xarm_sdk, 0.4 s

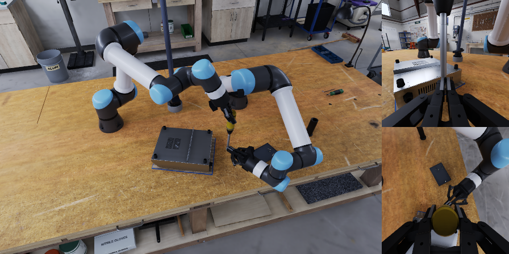R 519 170 318, 9 47 -88, 98 -20 0, 36. L 536 184 108, -85 -52 1, -52 85 0, 3. Camera 1235 -184 999, -71 17 -69, 25 97 -2
right.set_servo_cartesian([519.2, 169.7, 318.0, -179.7, -28.7, 78.6])
right.set_gripper_position(358)
left.set_servo_cartesian([535.9, 183.6, 108.0, 28.8, -89.5, 2.7])
left.set_gripper_position(26)

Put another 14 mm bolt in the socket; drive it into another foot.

right.set_servo_cartesian([517.7, 168.6, 317.1, -179.7, -28.7, 78.6])
right.set_gripper_position(261)
left.set_servo_cartesian([535.9, 183.6, 109.0, 25.5, -89.5, 6.0])
left.set_gripper_position(0)
